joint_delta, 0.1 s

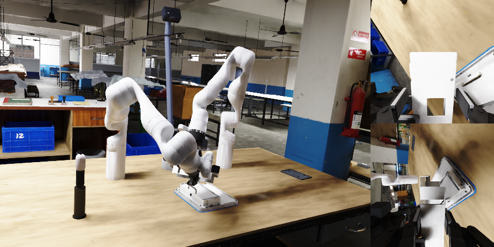R joints -13 67 -34 55 -17 99 35, 522 -140 172, -61 61 -50, 35 -36 -86, 40. L joints 31 36 -33 99 55 28 37, 450 -138 170, 36 -36 -86, -61 61 -50, 85. Camera 1456 -725 551, -86 47 -18, 47 88 8

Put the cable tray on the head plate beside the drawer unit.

R500501500499499502499491 L499499501502501496498463
